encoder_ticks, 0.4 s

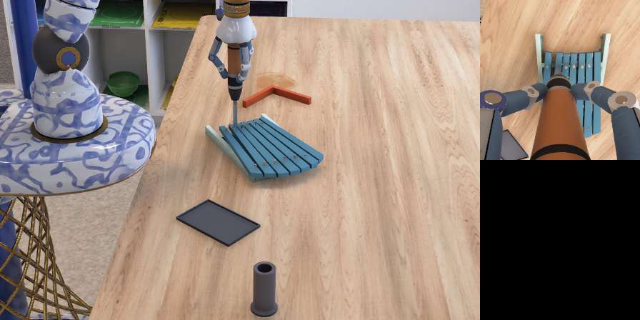R joints -32 21 6 113 1 45 36, 388 260 180, -1 5 -100, 100 0 -1, 29, tips 0 -25 146, 19 11 145, -18 10 144. Torso joints 529. Base. Camera 531 -1468 903, -7 87 -48, 100 8 0
1685,2290,2113,3333,2062,2555,2461,29,0,-25,146,19,11,145,-18,10,144,529,0,0,2048

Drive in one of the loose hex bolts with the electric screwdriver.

1685,2285,2113,3330,2063,2563,2462,14,1,-2,134,-3,-7,129,-1,-2,133,529,0,0,2048
